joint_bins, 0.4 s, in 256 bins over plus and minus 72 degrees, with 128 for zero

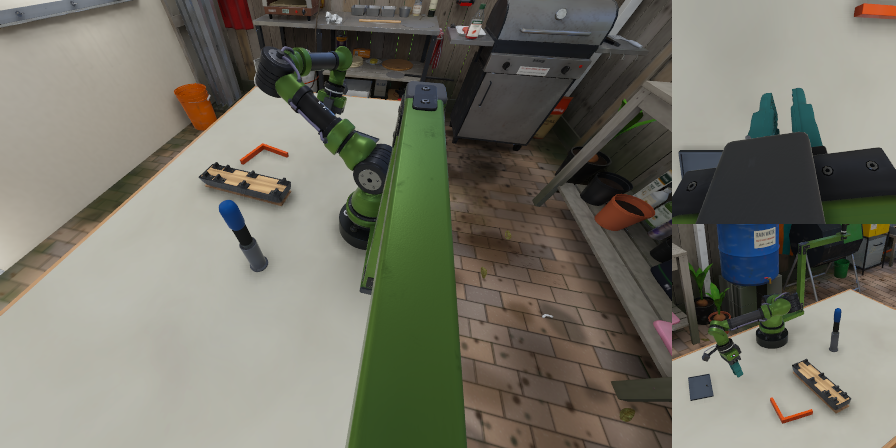R joints 15 62 -82 100 32 116 123, 220 -346 98, 22 22 -95, 98 -8 21, 18. Camera -3 427 540, 14 -60 -78, -97 -23 0

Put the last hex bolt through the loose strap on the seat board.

151 140 126 116 130 142 157 49
